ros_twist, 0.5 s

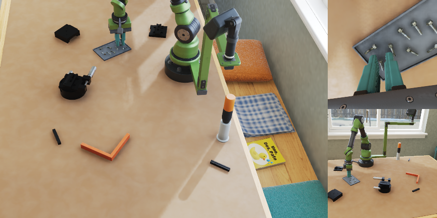R 265 -186 30, 0 -5 -100, 99 13 0, 14. Camera 364 1585 1354, -13 -70 -70, -99 14 4

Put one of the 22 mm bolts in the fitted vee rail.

twist: {linear: {x: -0.008, y: -0.004, z: -0.020}, angular: {x: 0.00, y: 0.00, z: 0.00}}
gripper: {position: 0.014}
